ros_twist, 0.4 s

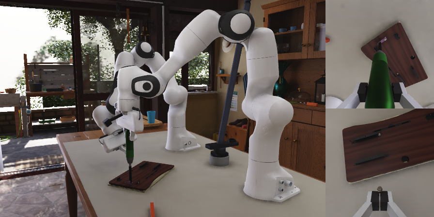R 445 -167 85, -37 63 -68, 90 41 -11, 2. L 512 76 219, 1 1 -100, 9 -100 -1, 33. Camera 863 1145 487, -42 -90 -14, -90 43 -1

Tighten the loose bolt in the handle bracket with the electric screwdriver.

right_twist: {linear: {x: 0.028, y: 0.195, z: -0.053}, angular: {x: 0.40, y: -0.05, z: 0.18}}
right_gripper: {position: 0.000}
left_twist: {linear: {x: 0.000, y: 0.000, z: 0.000}, angular: {x: 0.00, y: 0.00, z: 0.00}}
left_gripper: {position: 0.000}
